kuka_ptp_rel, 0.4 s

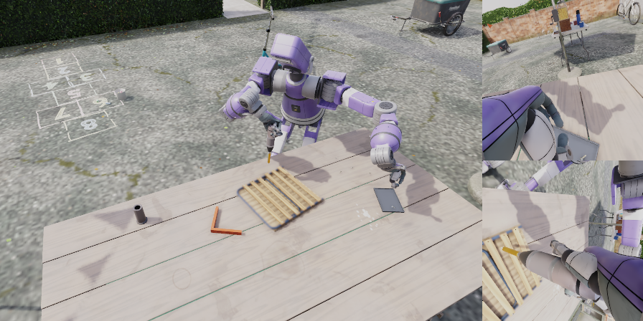R joints 107 16 -41 89 92 -92 -107, 552 57 262, 56 54 -63, -82 47 -32, 0, tips 70 93 79, 21 37 84, 5 38 73, -12 43 47. L joints 133 64 -106 66 -112 113 -20, 469 593 129, 13 29 -95, 92 -38 1, 4, tips 18 -33 106, 18 -61 108, 7 -43 74, -10 -40 66. Torso joints 311. Base. Camera 1595 383 1063, -69 -33 -64, -43 90 -1

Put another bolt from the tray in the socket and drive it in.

R: PTP_REL {A1 -4.33, A2 1.16, A3 -0.90, A4 2.31, A5 -1.91, A6 2.08, A7 -1.63}
L: GRIP(3.8)
SET_base({forward 0.2, left -0.2, turn_left -0.02})
